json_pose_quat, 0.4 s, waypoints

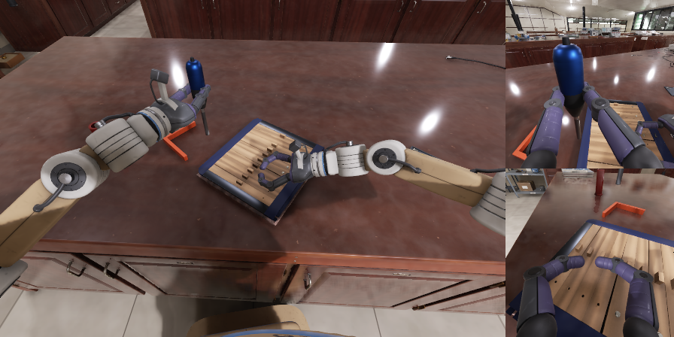R 485 -83 65, 31 86 -41, 94 -34 0, 14, tips 0 -15 130, 0 15 131. L 579 25 264, 79 -60 -11, -60 -80 5, 17, tips 0 -9 150, 0 -43 157. Base. Head -8 50. Camera 104 -12 547, 63 -9 -77, -14 -99 0
{"right": {"position": [0.485, -0.083, 0.065], "rotation": [0.313, -0.687, -0.483, -0.445], "gripper": 0.014, "thumb": [0.000, -0.015, 0.130], "index": [0.000, 0.015, 0.131]}, "left": {"position": [0.579, 0.025, 0.264], "rotation": [0.226, 0.713, -0.220, 0.627], "gripper": 0.017, "thumb": [0.000, -0.009, 0.150], "index": [0.000, -0.043, 0.157]}, "base": [0.000, 0.000, 0.000], "head": [-0.141, 0.874]}

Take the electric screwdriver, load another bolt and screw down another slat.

{"right": {"position": [0.485, -0.083, 0.066]}, "left": {"position": [0.599, 0.079, 0.266], "rotation": [0.182, 0.726, -0.176, 0.639], "gripper": 0.002, "thumb": [0.002, -0.060, 0.103], "index": [-0.002, 0.026, 0.139]}, "head": [-0.140, 0.874]}
